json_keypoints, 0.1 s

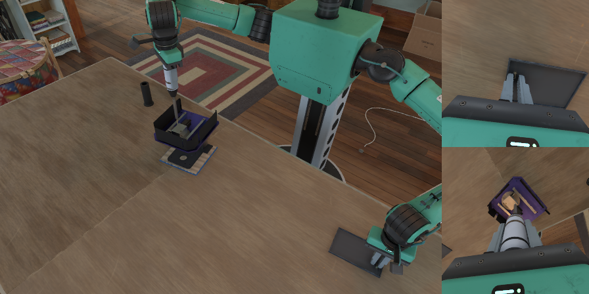R 571 -238 343, 0 0 -100, -35 -94 0, 36. L 508 506 15, 0 0 -100, 15 -99 0, 9. Base. Camera 1096 444 883, -52 -48 -70, -66 75 -2
{"right": {"points": [570.8, -237.9, 463.3, 580.6, -211.7, 343.2, 560.9, -264.5, 343.3]}, "left": {"points": [508.1, 506.0, 135.0, 510.3, 491.6, 15.0, 505.7, 520.6, 15.0]}, "base": [0.0, 0.0, 0.000]}

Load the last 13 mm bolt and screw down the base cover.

{"right": {"points": [570.7, -237.9, 464.3, 579.1, -216.3, 344.3, 562.9, -259.7, 344.3]}, "left": {"points": [508.0, 505.6, 132.9, 510.3, 489.7, 12.8, 505.3, 521.7, 12.9]}, "base": [0.0, 0.2, 0.000]}
